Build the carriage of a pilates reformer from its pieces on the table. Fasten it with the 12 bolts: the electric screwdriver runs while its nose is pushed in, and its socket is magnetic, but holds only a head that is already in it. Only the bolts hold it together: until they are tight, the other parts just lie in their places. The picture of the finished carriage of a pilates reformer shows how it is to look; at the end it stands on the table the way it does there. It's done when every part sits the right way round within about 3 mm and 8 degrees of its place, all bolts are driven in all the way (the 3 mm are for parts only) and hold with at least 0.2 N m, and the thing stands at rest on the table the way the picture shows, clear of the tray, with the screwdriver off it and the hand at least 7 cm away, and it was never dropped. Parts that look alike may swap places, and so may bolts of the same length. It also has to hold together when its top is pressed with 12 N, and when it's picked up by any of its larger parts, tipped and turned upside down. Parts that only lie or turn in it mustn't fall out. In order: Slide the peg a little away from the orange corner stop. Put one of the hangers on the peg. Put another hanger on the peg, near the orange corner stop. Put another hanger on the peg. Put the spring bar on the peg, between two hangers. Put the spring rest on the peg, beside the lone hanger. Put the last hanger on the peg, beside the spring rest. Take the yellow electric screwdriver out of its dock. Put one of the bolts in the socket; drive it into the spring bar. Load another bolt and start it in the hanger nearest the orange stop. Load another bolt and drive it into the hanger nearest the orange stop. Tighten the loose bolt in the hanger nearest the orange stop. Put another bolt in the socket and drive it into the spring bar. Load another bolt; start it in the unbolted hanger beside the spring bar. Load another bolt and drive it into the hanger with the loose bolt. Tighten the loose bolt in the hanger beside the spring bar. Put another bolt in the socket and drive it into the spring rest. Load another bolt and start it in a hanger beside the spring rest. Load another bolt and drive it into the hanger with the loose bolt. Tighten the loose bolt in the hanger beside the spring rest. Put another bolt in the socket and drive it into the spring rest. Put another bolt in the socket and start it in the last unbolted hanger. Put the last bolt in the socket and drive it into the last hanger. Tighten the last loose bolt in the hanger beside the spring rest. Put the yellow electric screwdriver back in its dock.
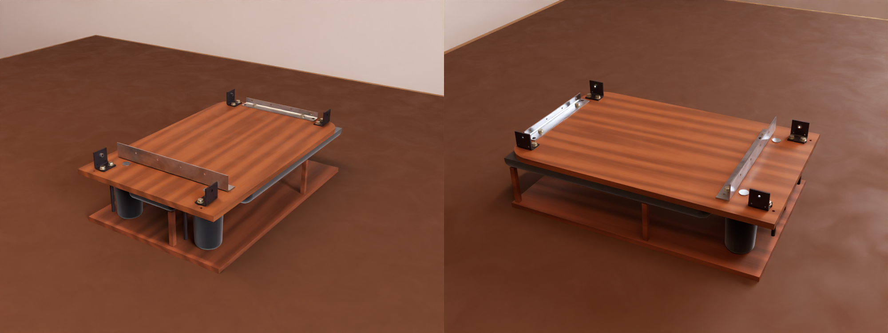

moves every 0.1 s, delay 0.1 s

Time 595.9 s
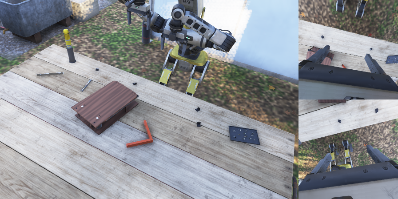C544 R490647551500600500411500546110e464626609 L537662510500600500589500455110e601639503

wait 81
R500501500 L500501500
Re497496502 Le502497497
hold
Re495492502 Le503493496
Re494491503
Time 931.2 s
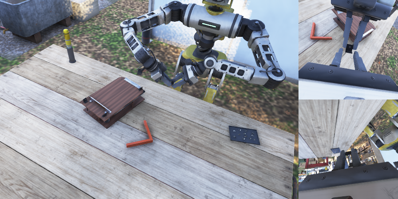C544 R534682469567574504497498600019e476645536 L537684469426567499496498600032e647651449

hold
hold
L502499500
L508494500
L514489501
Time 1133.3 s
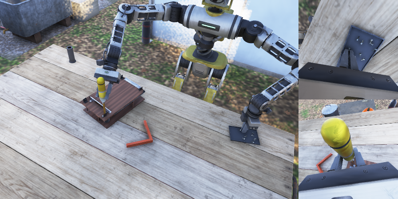C544 R452679433480564426403500526033e471627543 L636730433500600500499500400002e692647469

hold
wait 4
L501499499
L501492499
L501484499
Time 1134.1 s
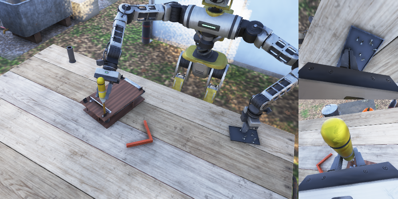C544 R452680433480564426403500526033e471627543 L636729433500600500499500400002e692647469

L501482500
L501486500
hold
L500498500
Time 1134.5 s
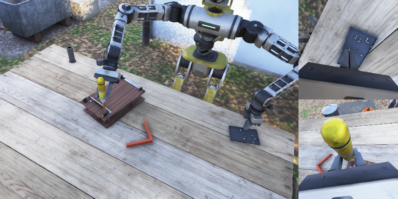C544 R452679433480564426403500526033e471627543 L637722432500600500499500400002e694644470

hold
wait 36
L499500500500501500500
R500496500 L493499502500507502500
R500494500 L486497504499515504500
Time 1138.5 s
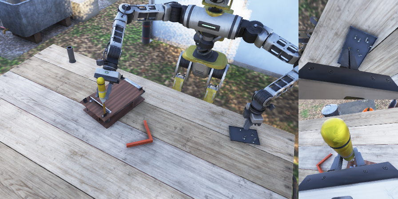C544 R452679433480564426403500526033e471627543 L636722432500600500498500400002e694644470

R500490501 L478494506498523506500
R500488501 L472492507497530508500
R499487500 L469491507496533509500
R499488500 L469491506496533509500
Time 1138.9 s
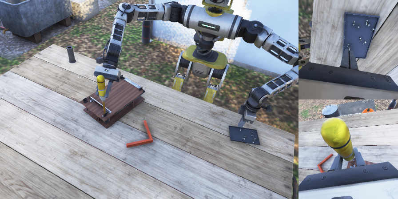C544 R452675433480564426403500526033e471625544 L626720435489599498460494409002e692645468

R499490500 L469492505494532509500
R502492500 L469493506493532509500e494500494
R511493502499499498500 L469493508492533509500
R522494503499497496500 L469491508490532509500
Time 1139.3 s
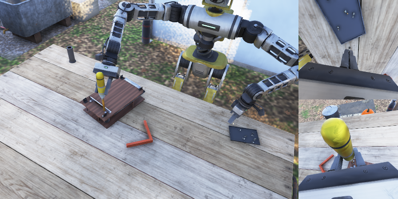C544 R453672433480564426403500526033e471624545 L612716437475597498423479440002e689646466

R534494504498495493500e498495508 L470491507489531509500
R545493505498493491500 L469492506488531509500
R549492506498493491500 L469492505487531508500
R549492507498493491500 L469492506486531508500
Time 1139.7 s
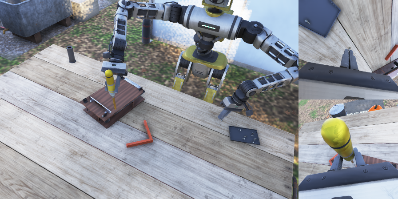C544 R469669435494563423402511518033e470623549 L598713440462592497409462487002e686648463

R550492508498492491500 L469492507485530508500
R552493508498492490500e499498505 L470492507484529508500
R552493508499492490500 L470491507483529508500
R549493509499493491500 L470490507482529508500e488501493
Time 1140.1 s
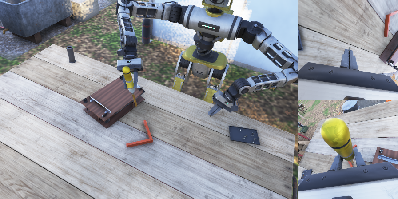C544 R491666438511561422403525506033e469622551 L584709443450586496419455537002e681650460

R548492509498493491500 L469490508482528508500
R548491509498492491500 L469490508481527508500
R548491508499492491500 L469490507479526508500
R548493508499492491500 L469490506478525508500
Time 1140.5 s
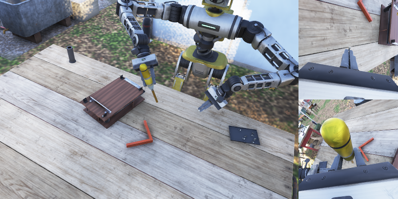C544 R512663442528557423408538495033e469623550 L570705446439579496449464578002e675652457

R547496507499493491500e503500490 L469491506477525508500
R543500505500494492500 L470492507478523508500
R531506503500496495500 L475492506482518507500
R518512501 L482494503486513505500e489498496
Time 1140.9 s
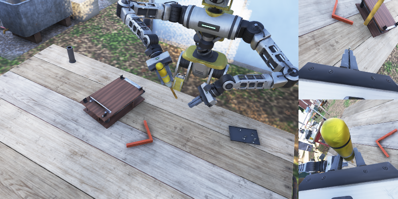C544 R532662445542552426414549486033e471624546 L557701449428569495484490598002e668654454

R510512500 L490496501492507502500
R507510500 L496497500
R504506501
R501502501 L500498500
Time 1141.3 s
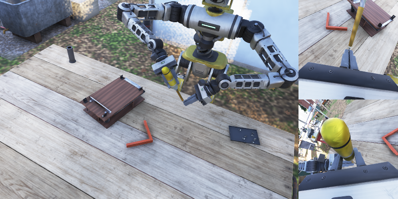C544 R536667445543552426415550486033e471626543 L553699449426567494493500600002e666653454

R500501501
hold
hold
hold
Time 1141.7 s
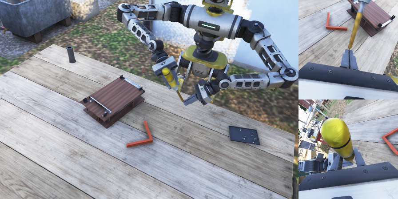C544 R536668445543552426415550486033e471627544 L553699449426567495493500600002e666653453

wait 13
L500499500
L499499500
L498498500
L498498500
L498498500
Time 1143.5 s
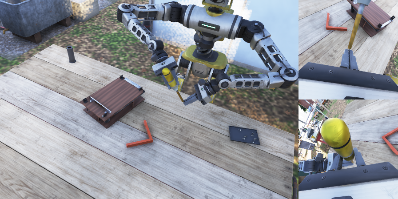C544 R536668445543552426414550486033e471627544 L553698449426567495493500600002e665653453

L498497500
hold
L498496500
L497494500
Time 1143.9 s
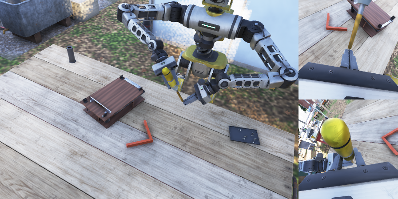C544 R536668445542552426414549486033e471626544 L552698449426568495493500600002e665652453

L496492500
L495491500
R502502501 L494491500
L494491500
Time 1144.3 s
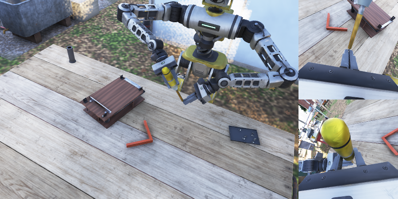C544 R535667445542551425414549485033e471626544 L552697449427568495492500600002e664652453

hold
hold
hold
L498497501
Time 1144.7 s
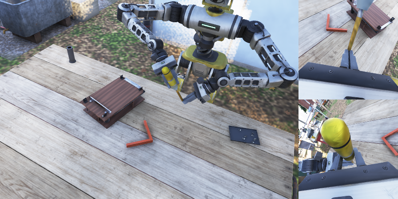C544 R536667445542551425414550485033e471626544 L551696449427568495492500600002e663652452

L499500501
L499501500
L500501500
L500500500
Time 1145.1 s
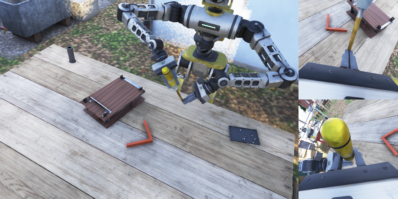C544 R536667445542552426414549486033e471626544 L551697449426568495493500600002e664652453

L500500500
hold
hold
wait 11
L499500500500500501514
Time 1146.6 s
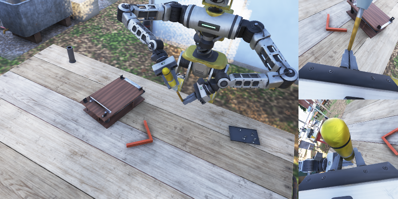C544 R536668445542552426414549486033e471626544 L551697449426567495493500600002e664653453

L499500500500500501507
L500500500
hold
hold
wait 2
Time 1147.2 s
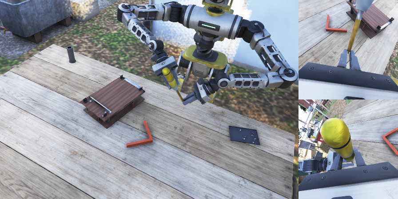C544 R536668445543552426415550486033e471627544 L551697449426567495493500600010e664653453

hold
L502499500
L506497500
L508495501
L508493501
R492500501500502502500 L510495499503497499500
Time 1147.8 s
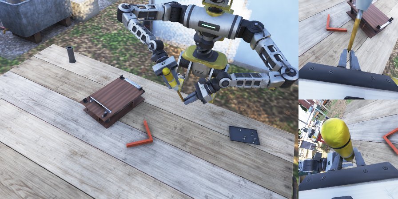C544 R536668445543552426415551486033e471627544 L553696449426567495493500600008e667651454

R483498503501504503500 L514501496509492497500
R470498505503507504500 L521505493515485494500
R459499506504510506500 L529506490521478491500
R451500507504512507500e495493520 L534507487525473490500
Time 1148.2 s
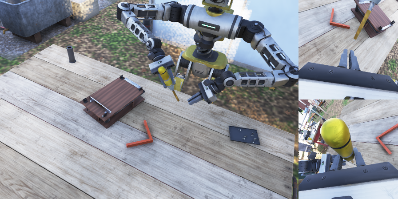C544 R526668446534556425412546494033e469625549 L561696447431572494476484596008e672650455

R448500507504513507500 L536509486525471490500
R447500507504513507500 L536510485523470490500
R447500507504513507500 L535511486521469490500
R447497507503513507500 L535509486520468490500
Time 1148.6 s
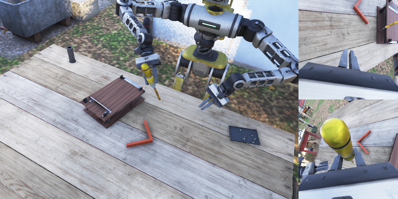C544 R503668449513563424408536514033e468624558 L577700440445583495434460564008e679647458

R447496508503513507500e500496514 L537509487519468490500
R447497508503513507500 L537510487517467489505e510494504
R449498508503513508500 L537509486516466489500
R449499507503513508500 L536508485514465489500
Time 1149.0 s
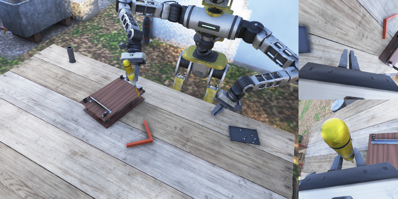C544 R480667452491567426409525534033e467621563 L593704435461592496409461512013e683644461

R448501508503514507500 L536511485513465489497
R448498508502514507500 L536509484511464489500
R449497510502513508500 L537510485509464489500
R449498510502513508500 L538510486508464489500
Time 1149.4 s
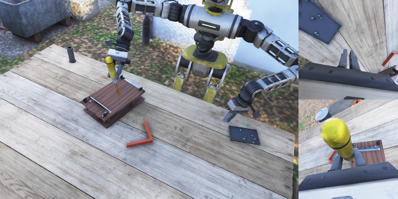C544 R457667456469568433416514553033e467622564 L610709428478597497413479456009e686644462

R448499508502513508500 L538510487507463488500
R452501507502512507500e501499493 L535511488505464489500
R459504507501511507500 L530513489503466490500e500499499
R472508506500508505500 L523516492501475492500
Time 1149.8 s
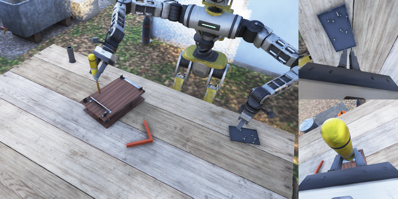C544 R435668459450565443427503568033e467623561 L626714423495600499447497415009e687644463

R488514504500504502500 L511520495500489496500
R499515502 L504522498
R503512501 L501518500
R502507500 L500512500
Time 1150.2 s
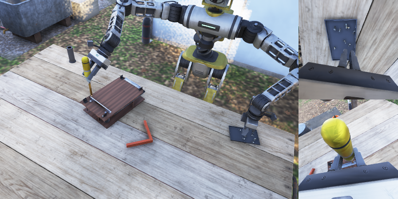C544 R430673461445564446431501572033e467625561 L630721421501600500462500408009e685645462

R501504501 L499507501
L499503500
R500500501
R500499500
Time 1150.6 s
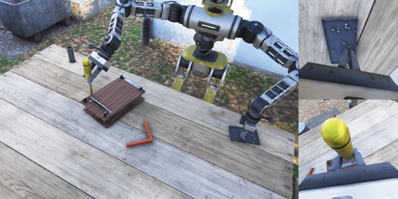C544 R430676461445564446430501572033e467626561 L630725421501600499461500408009e685647462

hold
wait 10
R500500500
R500502500
R500504500
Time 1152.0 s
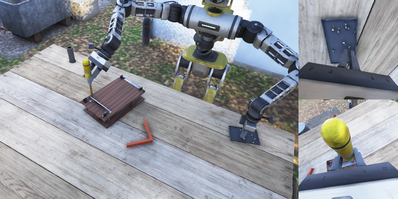C544 R430676461445564446431501572033e467626560 L630725421500600499461500408009e685647462

R500505501
R500503501
R500501502
hold
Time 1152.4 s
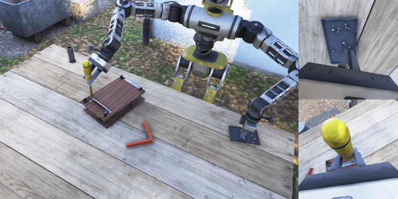C544 R430678461445564446430501572033e467627561 L630725421500600499461500408009e685647462

R500500501
R501500500
R500500500
R501500500
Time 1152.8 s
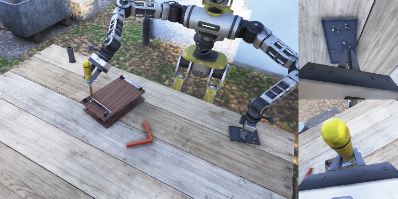C544 R430679461445564446431501572033e467627561 L630725421500600499461500408009e685647462

R501500500
R501500500
hold
hold
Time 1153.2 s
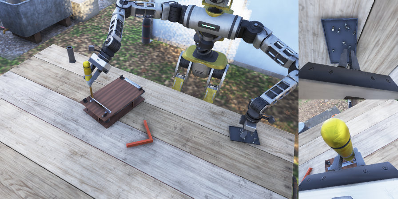C544 R430679461445564446431501572033e467627560 L630725421500600499461500408009e685647462

hold
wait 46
R500500500 L501503500
R500501500 L501507500500499500500
R500502500 L500508500
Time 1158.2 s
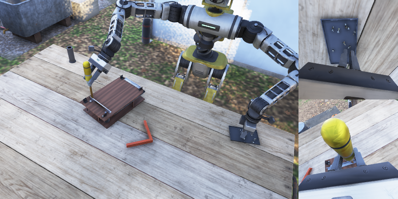C544 R430680461445564446430501572033e467627560 L630726421500600499462500408009e684647462

R500503500e500498498 L500505500
R500504500 L500504500
R500506500 L500504500
R500507500 L500504500
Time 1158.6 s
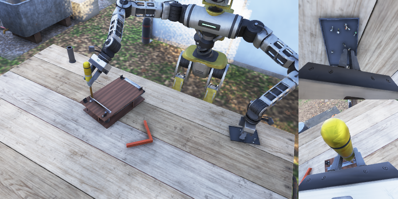C544 R430680461445563446431501572033e467627560 L630728421500600499462500407009e684647462

L500504499
R500505501 L499504499
L499503500
L500502500
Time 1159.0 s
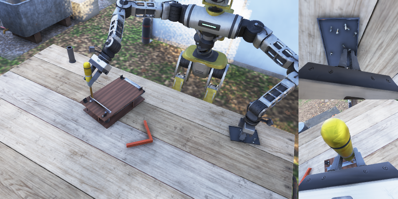C544 R430680461444563446430501572033e467627560 L630729421500600499462500407009e683648462

L500502500500500500503
L500502500500500500503
R500506501 L500502501501500500496
hold
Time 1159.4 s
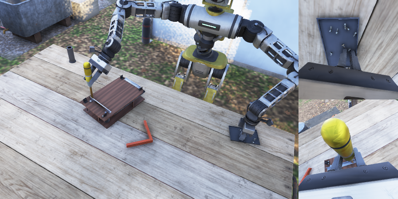C544 R430680461444563446430501572033e467627560 L630730421500600500462500407009e683648462

hold
hold
hold
hold
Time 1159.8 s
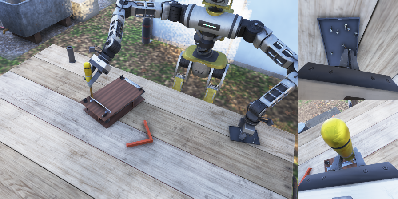C544 R430681461445563445430501572033e467627560 L630730421500600500462500408006e683648462

L500502499500500500494
R500506500
hold
hold
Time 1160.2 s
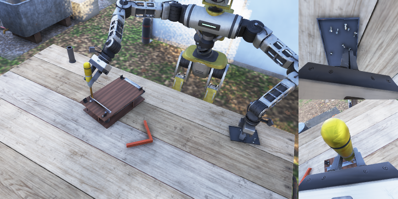C544 R430681461445563446430501572033e467627560 L630730421500600500462500408002e683648462

hold
hold
hold
R500506501
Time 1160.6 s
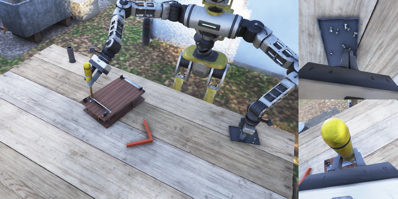C544 R430681461444563446430501572033e467627560 L630730421500600500462500408002e683648462

hold
L500498500
L500490500
R500505500 L500483500
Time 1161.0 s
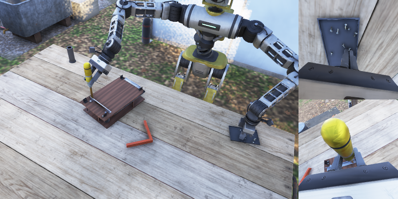C544 R430681461444563446430501572033e467627560 L630729421500600500462500408002e683648462

L499482501
L499488501
R499505500
hold
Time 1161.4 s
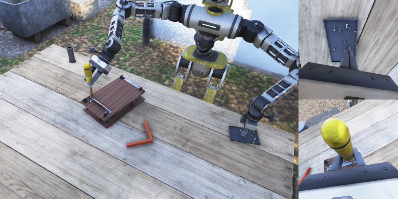C544 R430681461445563445430501571033e467627560 L630723422500600500462500408002e685646462

L500500499
hold
hold
R500504501
R500502501
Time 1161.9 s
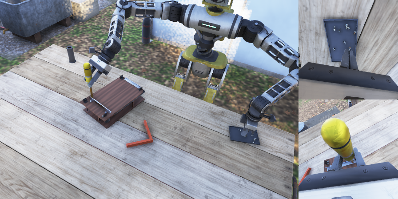C544 R430681461445563446430501572033e467627560 L630722421500600500462500407002e685646462

R500501501
R499500500
R499500500
hold
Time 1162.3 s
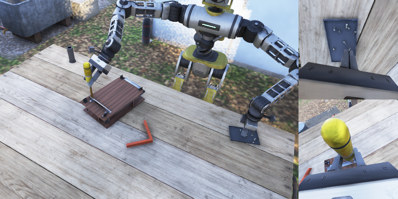C544 R430681461445564446430501572033e467627560 L630723421500600500462500407002e685646462

hold
hold
hold
hold
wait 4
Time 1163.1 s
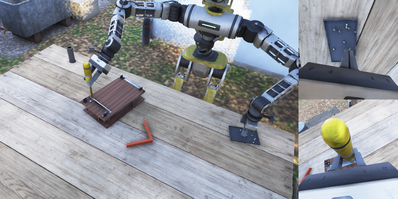C544 R430681461445563446430501572033e467627560 L630723421500600500462500408002e685646462

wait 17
R500501500500499500500
R500501500500496500500
R500500500500495500500
hold
R500499500501499500500
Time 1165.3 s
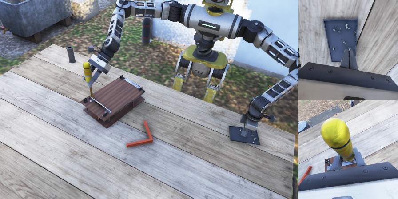C544 R430681461448563443427501568033e467627562 L630723421500600500462500408002e685646462

hold
R500498500
hold
R500497501
R500496501
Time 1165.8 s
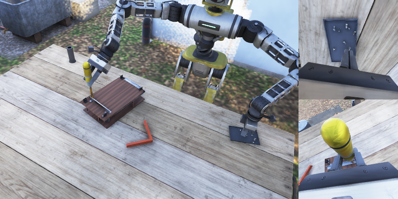C544 R430681461448564443427501568033e467627562 L630723421500600500462500407002e685646462

hold
hold
hold
hold
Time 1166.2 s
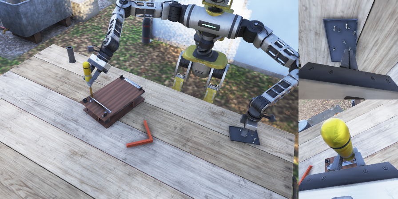C544 R430680461448564443427501568033e467627562 L630722421500600500462500408002e685646462

hold
hold
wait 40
L499500501500501500500
R501496500 L493498502499506502500
